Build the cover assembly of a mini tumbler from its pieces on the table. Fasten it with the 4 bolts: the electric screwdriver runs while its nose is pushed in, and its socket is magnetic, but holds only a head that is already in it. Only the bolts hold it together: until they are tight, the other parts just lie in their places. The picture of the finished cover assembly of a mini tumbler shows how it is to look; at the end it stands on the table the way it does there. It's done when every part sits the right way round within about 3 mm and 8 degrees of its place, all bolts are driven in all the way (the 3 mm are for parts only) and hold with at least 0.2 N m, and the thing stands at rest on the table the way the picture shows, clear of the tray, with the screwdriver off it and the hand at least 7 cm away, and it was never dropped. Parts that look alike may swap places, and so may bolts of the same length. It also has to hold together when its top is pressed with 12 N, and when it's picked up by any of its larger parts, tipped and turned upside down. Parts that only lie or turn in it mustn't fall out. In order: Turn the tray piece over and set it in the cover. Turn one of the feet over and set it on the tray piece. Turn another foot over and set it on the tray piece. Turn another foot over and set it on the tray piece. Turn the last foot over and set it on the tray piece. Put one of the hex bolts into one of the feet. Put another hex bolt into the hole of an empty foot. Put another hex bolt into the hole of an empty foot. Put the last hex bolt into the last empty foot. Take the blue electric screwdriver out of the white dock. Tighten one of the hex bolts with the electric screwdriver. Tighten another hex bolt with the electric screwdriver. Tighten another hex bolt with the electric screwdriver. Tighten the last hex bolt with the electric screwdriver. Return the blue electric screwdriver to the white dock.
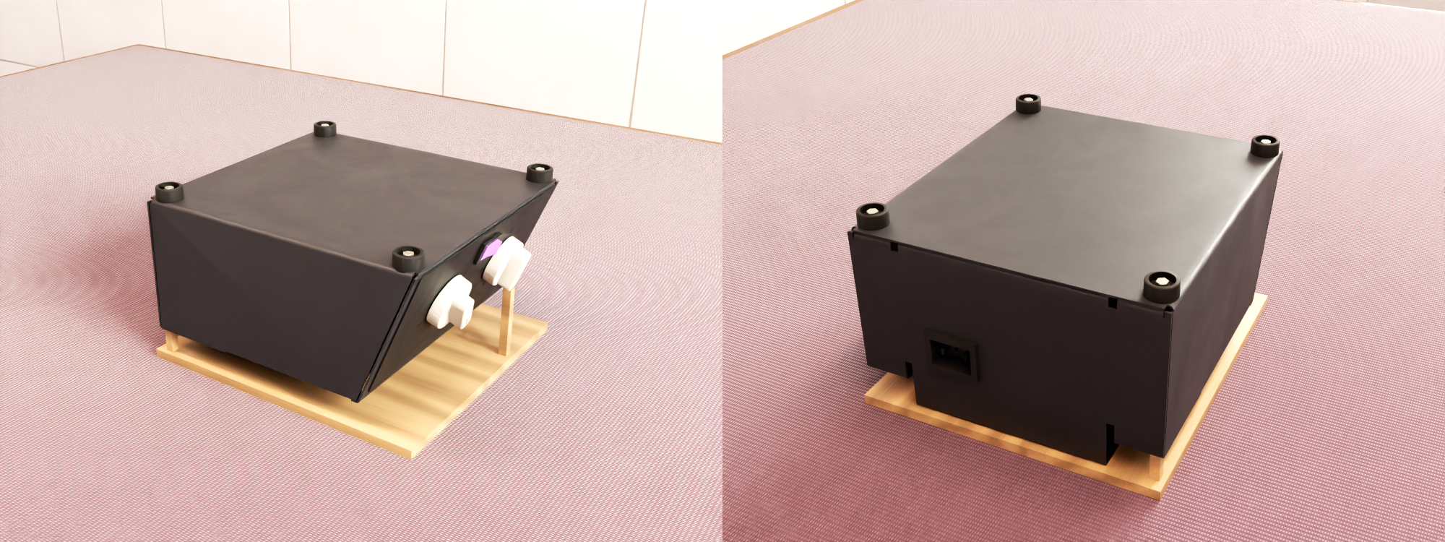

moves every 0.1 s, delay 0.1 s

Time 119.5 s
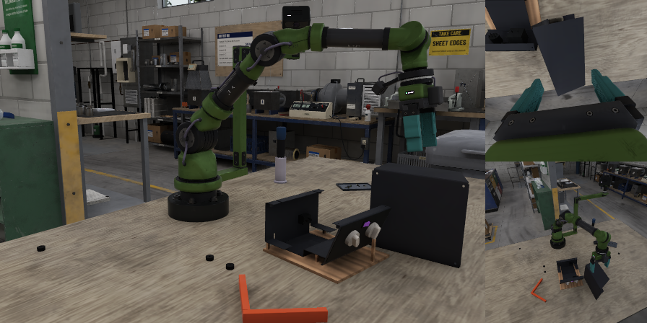C511 R595538472513598488563501577093e515484507

R502518498500500500500
R501512499
R501506500
hold
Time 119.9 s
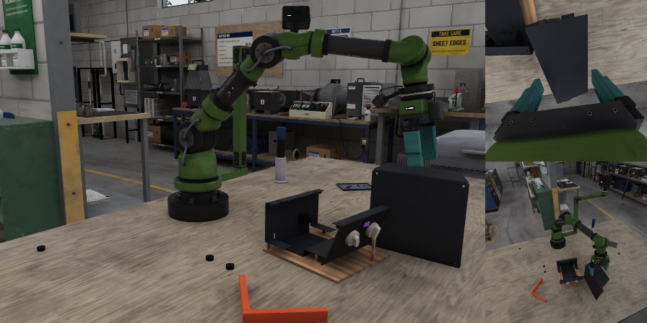C511 R596545471513598489564500577093e516485506

R500500500
hold
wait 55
R501504499
R502515499
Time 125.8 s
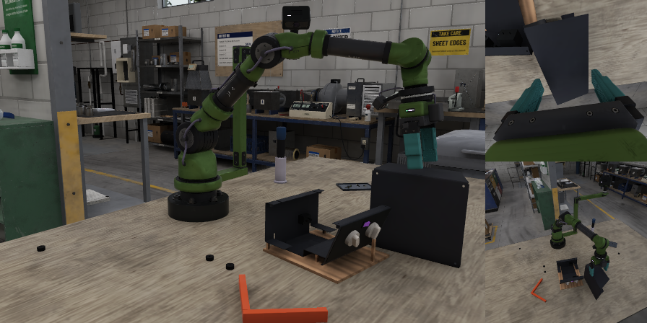C511 R596546471513598489563500577093e516485506

R502524499
R502522499
R501511499
hold
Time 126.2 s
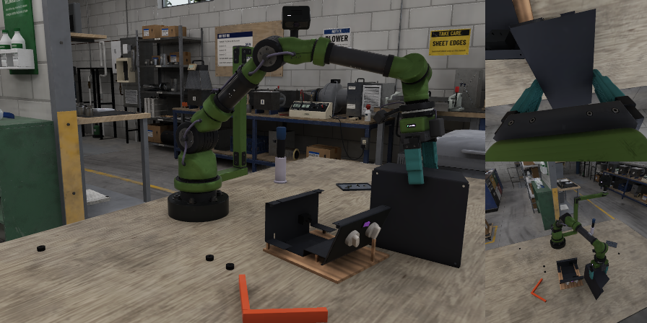C511 R597554471513598489563500577093e517487505

hold
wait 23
R500500500501501500460
R500500500501501500460
R500500500500500500460
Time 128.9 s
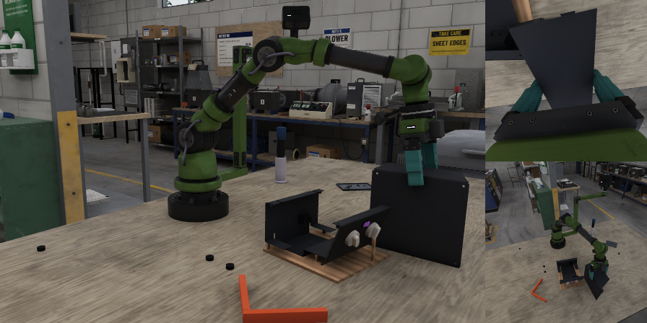C511 R597554471513599489564500577093e517487504

hold
hold
R500500500500500500490
R500500500500500500490
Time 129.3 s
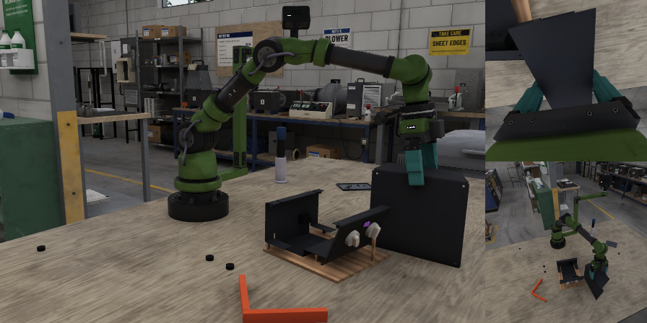C511 R597554471513599489564500577088e517487504

R500500500500500500490
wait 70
R500499500
R500496500
R500491500
R500481500
R500470500
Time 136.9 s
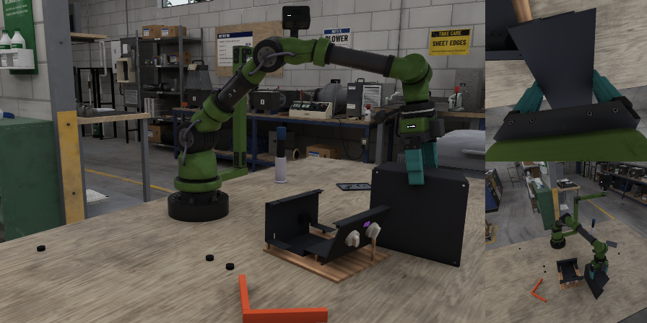C511 R597553471513599490564499577088e517487504

R501463500
R501462500
R500463499
R499464500498500500500
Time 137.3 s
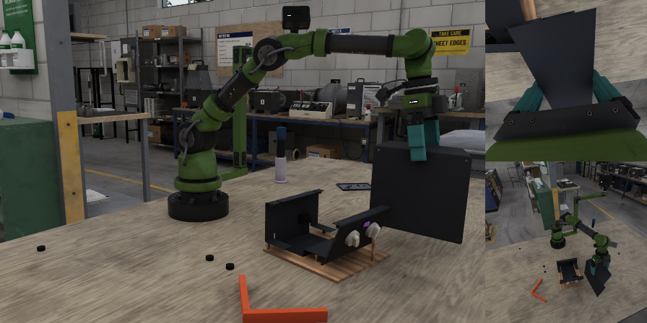C511 R597540471513599490564500577088e518486506

R497467499496500502500
R494471499494501504500
R491477499492501507500
R488481500489501509500
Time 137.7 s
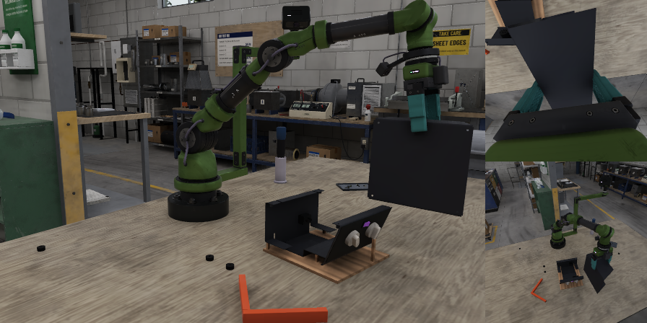C511 R595526471509598485564505576088e520487509

R486485500487502510500
R484487499486502511500
R483490499486502512500
R483492500486502513500
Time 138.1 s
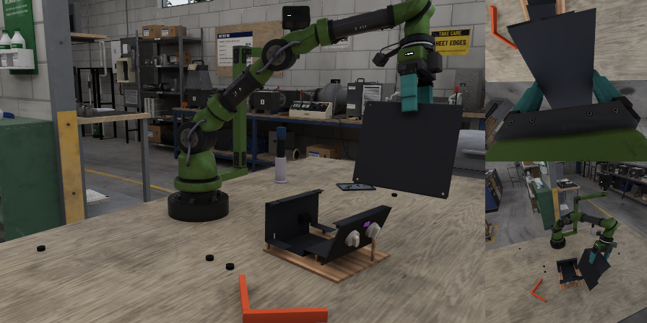C511 R589519471494594468564528572088e523487515

R484494500486501513500
R484497500486501513500
R484500500485502513500
R484502500485502514500
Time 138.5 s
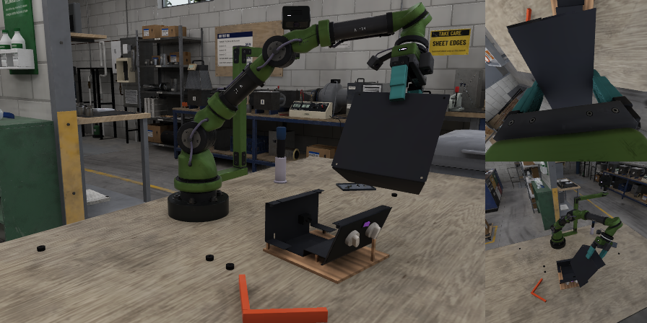C511 R582517471477583450558553562088e523485522

R484505500486502514500
R484508501487502514500
R484511502486502514500
R484513502486502514500
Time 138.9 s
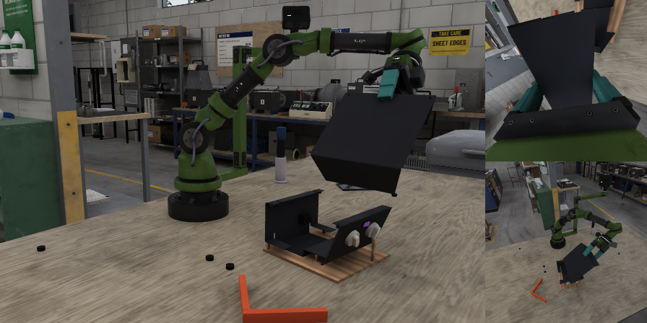C511 R576520471460565436547575547088e523484528

R485516502486502514500
R485519502487502514500
R485522503487502515500
R485523503487502515500
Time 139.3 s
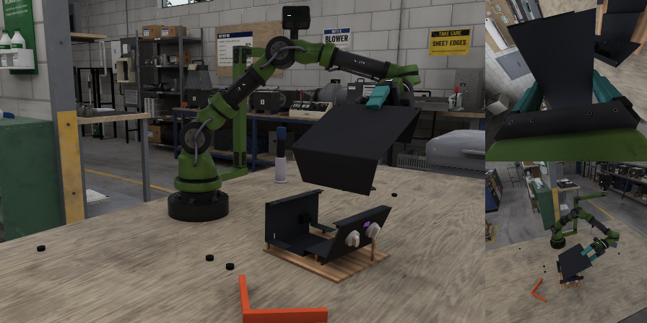C511 R569527472448542426531590529088e526486533

R486526504487502515500
R487527503487502514500
R488527503488502514500
R490525503489501512500e516523504
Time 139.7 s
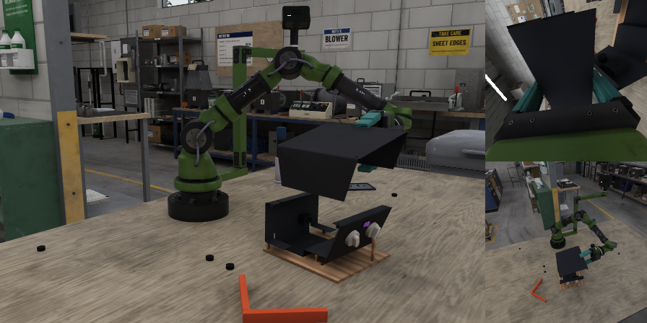C511 R563539473439516422513599511088e532493537

R493521503493501508500
R496517501496501505500
R499511500
R500506500
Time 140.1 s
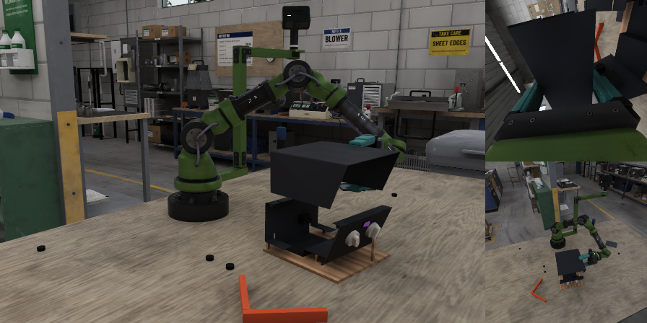C511 R560548474437501422501600501088e537501538

hold
R500499500499500502500
hold
R500499500498500502500
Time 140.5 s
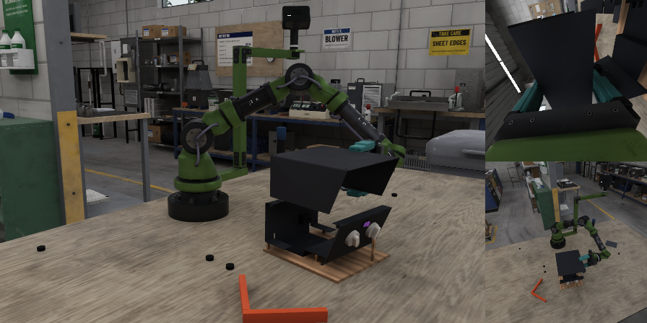C511 R560550474437501423501600501088e538502538

hold
hold
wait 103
R499501500
R499504500
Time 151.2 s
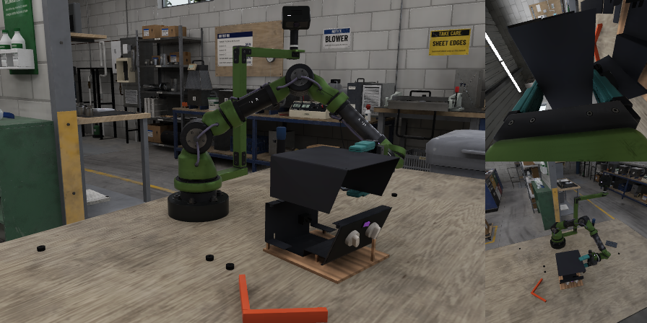C511 R560550474437500423500600500088e538502538

R499509500
R500514500
R500518500
R499520500
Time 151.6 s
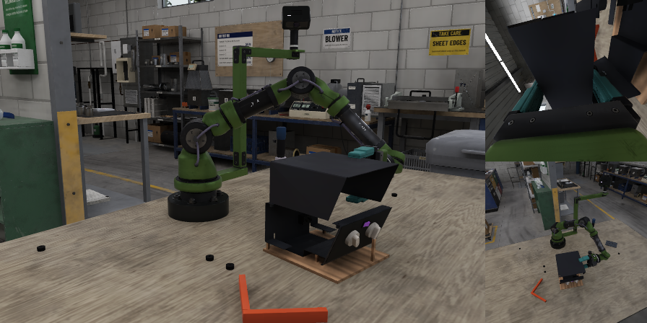C511 R560555474437500423500600500088e539505537

R499519500
R499518501
R499516501
R499514501
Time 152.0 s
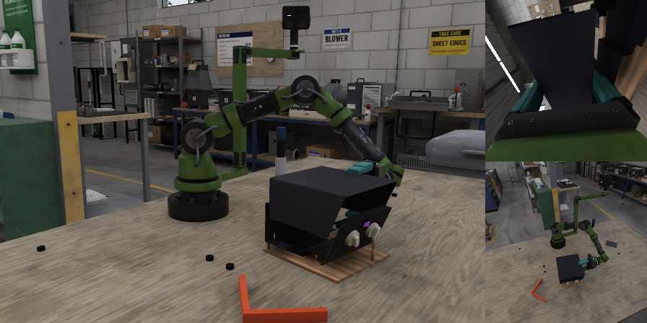C511 R559563474437500423500600500088e542510536

R499512501
R498512501
R498511501
R498509501
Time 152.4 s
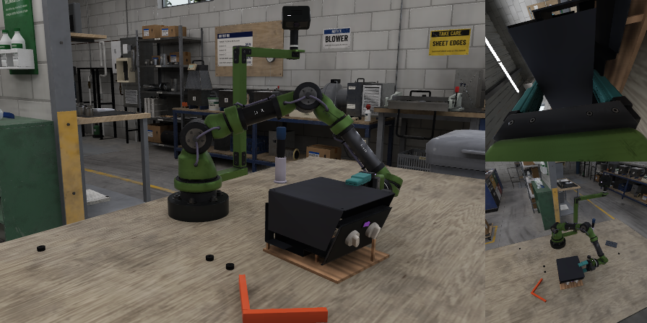C511 R559570475437500423500600500088e543514536

R499505501
R499502501
hold
hold
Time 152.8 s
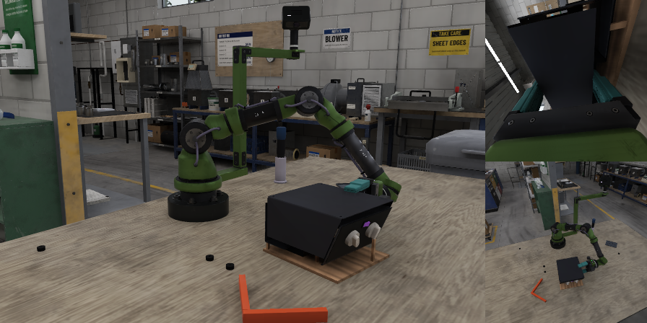C511 R559573475437500423500600500088e544516536

R500499500
hold
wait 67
R499503500
R498508501499500502500
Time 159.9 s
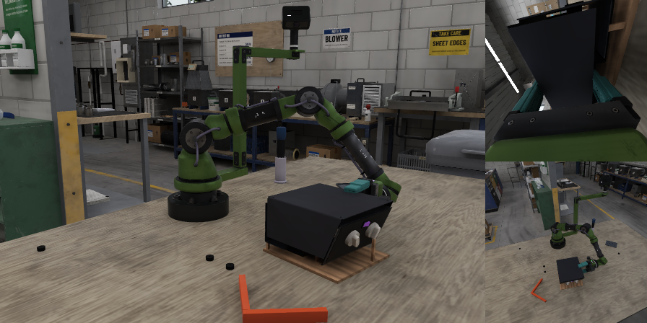C511 R559573476437500423500600500088e544516536

R497509502
R498505502
hold
R500500500499500502500
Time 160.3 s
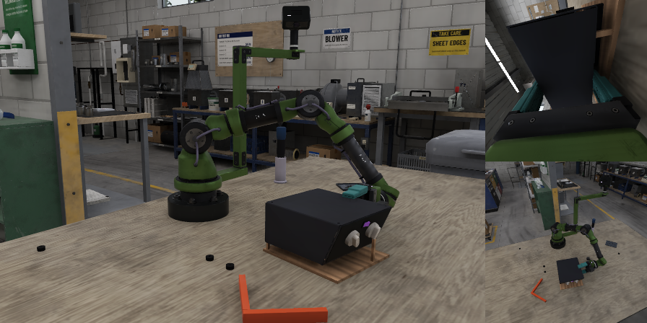C511 R558576476437500422500600500088e545519536

hold
hold
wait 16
R500500500501500500514
hold
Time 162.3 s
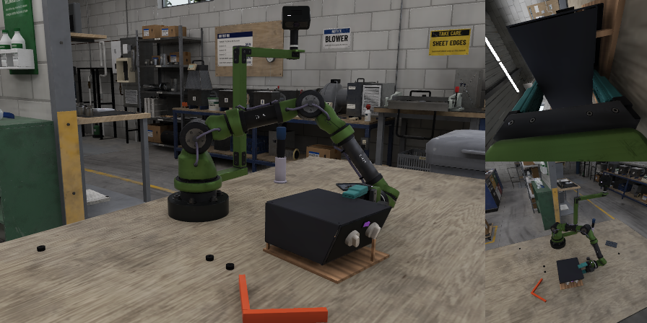C511 R558576476437500423500600500088e545519536

R500501500500500501500
hold
hold
hold
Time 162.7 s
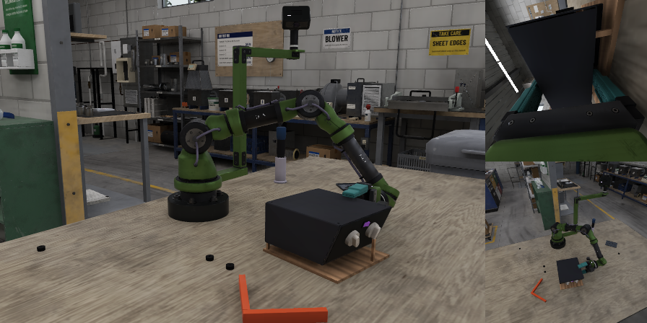C511 R558577476437500423500600500094e545519536

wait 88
R500500501
R501500503
R504500505
R508500508
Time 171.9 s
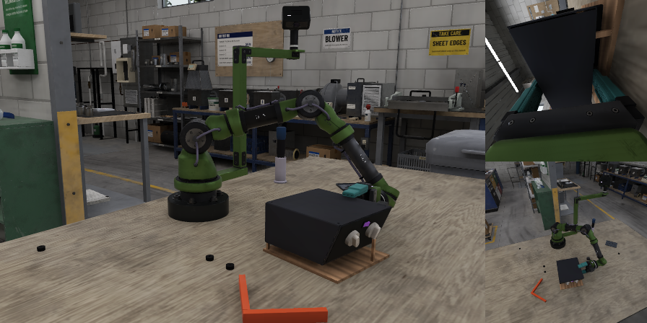C511 R558577477437500423499600500094e545519536

R511500511
R512500513
R512498513
R512494513
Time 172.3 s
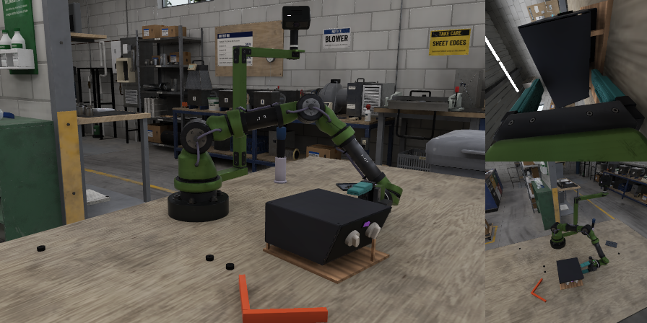C511 R562577481437500423499600500094e545522539

R510486510
R507476507501499500500
R506474506503497499460
R509484510507493497460
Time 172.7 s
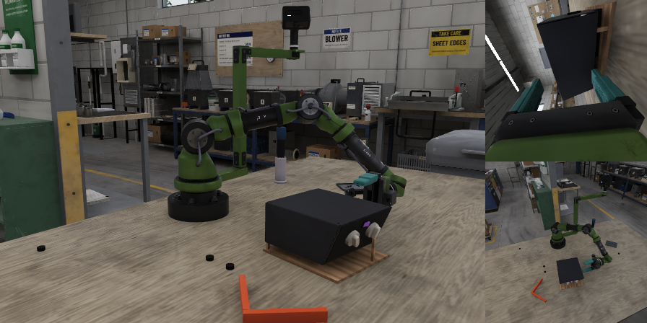C511 R566571485437500422499600501094e545520544

R511495514510490496460
R512501517511488495460
R513504518512487495460
R515505519513487495470
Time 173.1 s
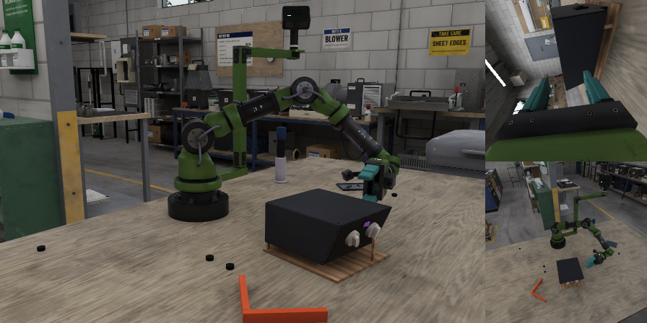C511 R571567491449514415504599514058e541509545

R515505519513488495500
R515505520513488495500
R515505520513487495500
R515504521512487495500
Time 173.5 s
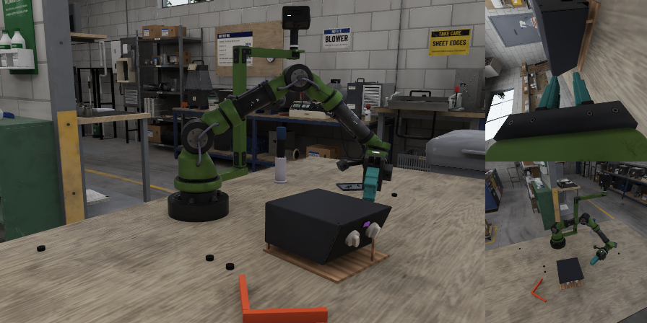C511 R577569499467534412506594534028e536500544

R514504521512488495500
R514505521513488495500
R515504521513487495500
R515504521513487496500
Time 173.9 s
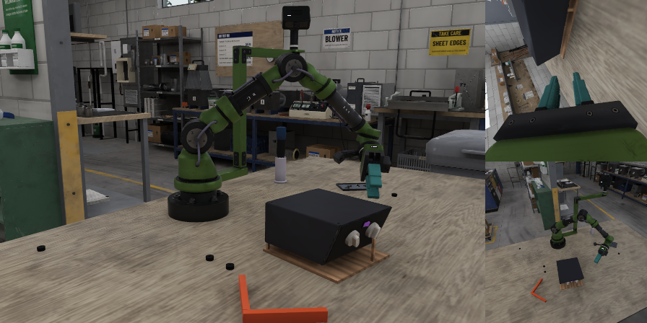C511 R583571508487552416505585552028e532493542

R515504522513487496500
R515504522513487495500
R515504522513488495500e492490487
R514504522512488495500
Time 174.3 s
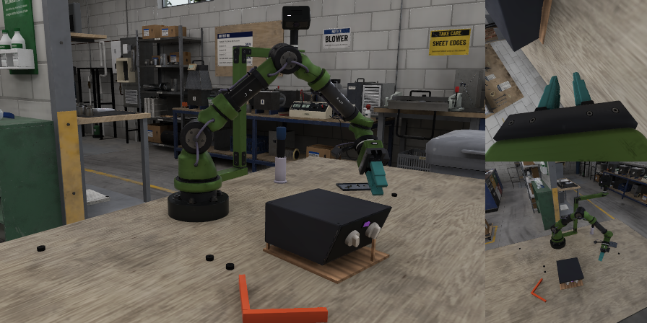C511 R590573518507567426499574567028e528488539

R514503523512487495500
R514503523513487495500
R514503523513487495500
R514503523513487495500
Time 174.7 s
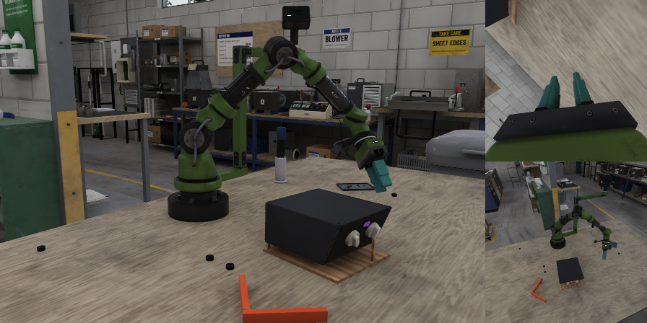C511 R596574528524578443490561579028e524484534

R514502524513487495500
R514502524513487495500
R514502525513487495500
R514502524513488495500
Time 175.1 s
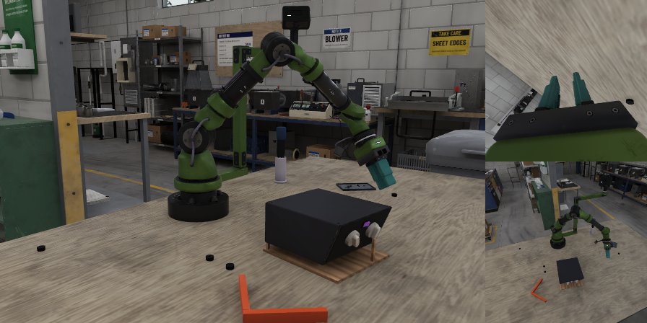C511 R602575538539585465477546586028e522483529

R513502524513488496500
R513502524513487495500e502506482
R513501524513487495500
R512501524512487495500
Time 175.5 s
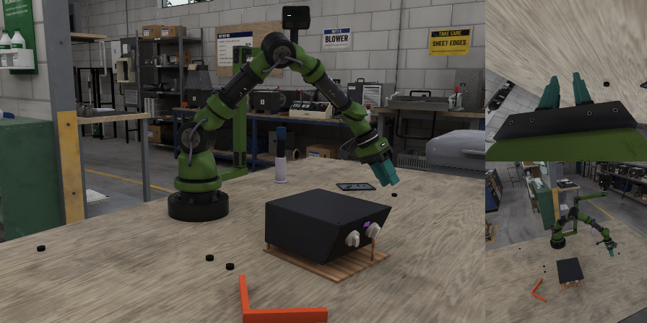C511 R608576549550586490464531588028e522484523

R513500524512487495500
R512501525513487495500
R512500524513487495500
R512499524513487495500
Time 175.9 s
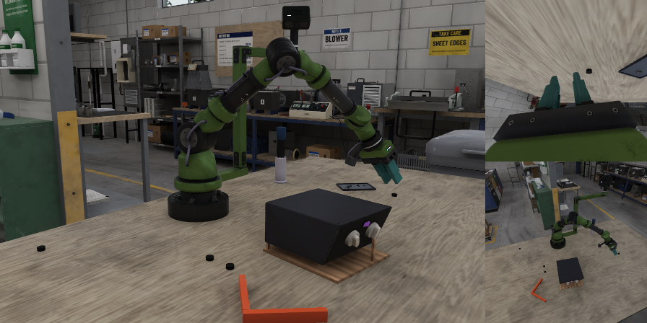C511 R614576559555582516449518584028e525489515

R512499525513487495500
R512499525513487495500
R511500524513488495500
R510500523513488495500
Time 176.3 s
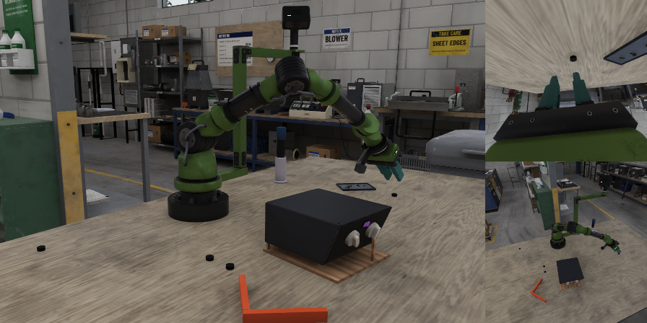C511 R619576570555572542434507575028e530502504

R508504519511489496500
R506513512507493497500
R503518507504496498500
R501516504
